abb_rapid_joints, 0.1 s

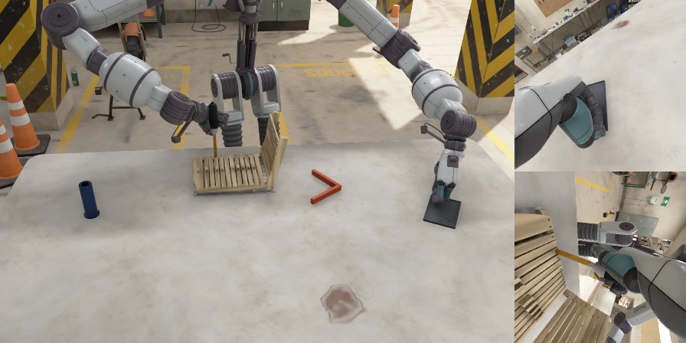R joints 7 79 -38 123 -50 59 -6, 292 -215 155, 31 84 -44, -95 27 -15, 0, tips 86 117 98, 31 58 100, 7 49 87. L joints 52 36 -50 63 73 -50 -23, 783 286 9, -11 -5 -99, -83 56 7, 0, tips 24 -51 133, 28 -66 135, 9 -54 83. Torso joints 560. Base. Camera 1711 -815 966, -75 37 -54, 44 90 0
T_ROB_R: MoveAbsJ [6.7,78.8,-38.3,123.0,-50.4,59.4,-6.1], vmax, fine, tool0;
T_ROB_R: g_MoveTo 0.0;
T_ROB_R: Set_thumb [85.6,116.9,97.5];
T_ROB_R: Set_index [31.1,58.2,100.4];
T_ROB_R: Set_middle [6.8,48.8,86.6];
T_ROB_L: MoveAbsJ [51.7,36.3,-50.1,62.9,72.6,-50.3,-23.2], vmax, fine, tool0;
T_ROB_L: g_MoveTo 0.0;
T_ROB_L: Set_thumb [24.1,-50.6,133.1];
T_ROB_L: Set_index [28.2,-65.8,134.7];
T_ROB_L: Set_middle [8.8,-54.1,83.0];
Set_torso [560.0];
Set_base [0.0,0.0,0.0];

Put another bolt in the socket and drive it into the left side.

T_ROB_R: MoveAbsJ [6.6,78.7,-38.3,122.7,-50.1,59.5,-6.5], vmax, fine, tool0;
T_ROB_R: Set_thumb [83.3,117.6,98.3];
T_ROB_R: Set_index [31.3,57.6,95.8];
T_ROB_R: Set_middle [7.4,51.1,80.9];
T_ROB_L: MoveAbsJ [52.0,36.9,-50.0,64.0,72.4,-51.1,-22.3], vmax, fine, tool0;
T_ROB_L: Set_thumb [25.0,-55.3,130.8];
T_ROB_L: Set_index [28.8,-61.8,132.6];
T_ROB_L: Set_middle [8.8,-54.0,80.4];
Set_base [0.1,0.0,0.0];
